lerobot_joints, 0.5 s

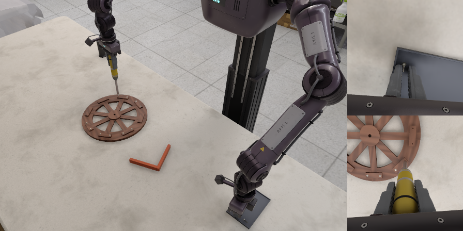R joints 44 84 -68 104 -65 -9 111, 369 -431 966, 2 2 -100, -8 -100 -2, 29. L joints 56 45 -105 59 -44 -2 27, 454 376 776, 0 0 -100, -98 -18 0, 9. Torso joints 893. Base. Camera 950 569 1739, -50 -51 -70, -71 70 -1
{"right_j1.pos": 43.6, "right_j2.pos": 84.1, "right_j3.pos": -68.3, "right_j4.pos": 103.7, "right_j5.pos": -65.1, "right_j6.pos": -9.1, "right_j7.pos": 110.8, "right_grip.pos": 27, "left_j1.pos": 56.5, "left_j2.pos": 45.0, "left_j3.pos": -105.3, "left_j4.pos": 59.2, "left_j5.pos": -44.2, "left_j6.pos": -1.7, "left_j7.pos": 27.2, "left_grip.pos": 8, "t1.pos": 893.4, "forward.pos": 0.0, "left.pos": 0.0, "turn_left.pos": 0.0}

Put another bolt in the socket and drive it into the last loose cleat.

{"right_j1.pos": 44.1, "right_j2.pos": 81.9, "right_j3.pos": -68.1, "right_j4.pos": 102.2, "right_j5.pos": -67.3, "right_j6.pos": -10.4, "right_j7.pos": 111.4, "right_grip.pos": 0, "left_j1.pos": 56.4, "left_j2.pos": 45.0, "left_j3.pos": -105.3, "left_j4.pos": 59.2, "left_j5.pos": -44.2, "left_j6.pos": -1.7, "left_j7.pos": 27.2, "left_grip.pos": 9, "t1.pos": 893.6, "forward.pos": 0.0, "left.pos": 0.1, "turn_left.pos": 0.0}
